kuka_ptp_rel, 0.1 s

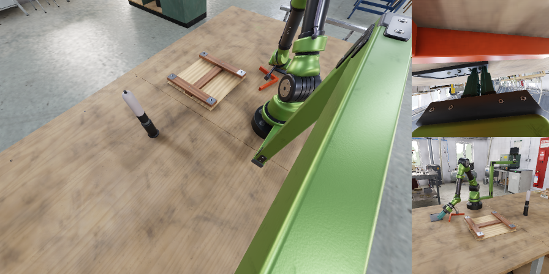R joints 47 33 -14 141 38 -48 17, 137 -388 21, 5 -77 -63, 100 6 0, 9. Camera 19 449 527, 29 -37 -88, -79 -61 0

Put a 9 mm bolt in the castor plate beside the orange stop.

GRIP(0.4)
